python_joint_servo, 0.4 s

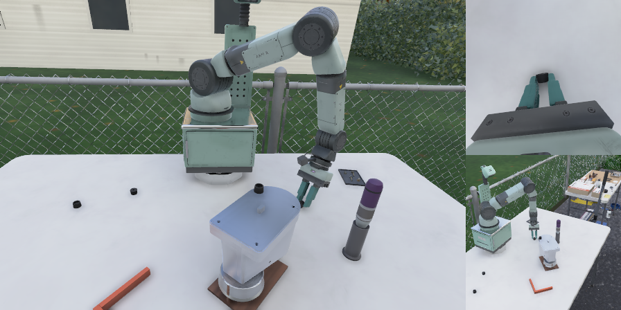R joints -50 59 16 113 -64 40 -5, 240 273 27, 24 -33 -91, -81 -59 0, 22. Camera 923 -43 551, -89 10 -45, 9 100 4
arm.servo_j([-0.879, 1.036, 0.281, 1.967, -1.122, 0.705, -0.082])
arm.gripper.move(0.022)

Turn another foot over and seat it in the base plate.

arm.servo_j([-0.726, 0.818, 0.382, 2.071, -1.006, 0.712, -0.259])
arm.gripper.move(0.000)
